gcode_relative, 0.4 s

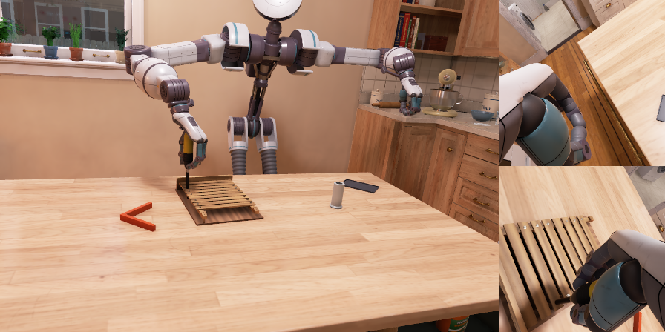R 715 -500 137, -5 -21 -98, 76 63 -18, 20, tips 21 39 153, 33 80 154, 9 80 154. L 598 481 305, 0 0 -100, -100 0 0, 0, tips 24 -50 133, 28 -64 135, 9 -54 88. Base. Camera 2050 -702 539, -91 30 -29, 29 96 8

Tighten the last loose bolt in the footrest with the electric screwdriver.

T1 G91 G1 X0.0 Y0.0 Z0.0 A0.0 B0.0 C0.0 S5.3
T1 M100 (thumb) 1.0 0.2 -0.4
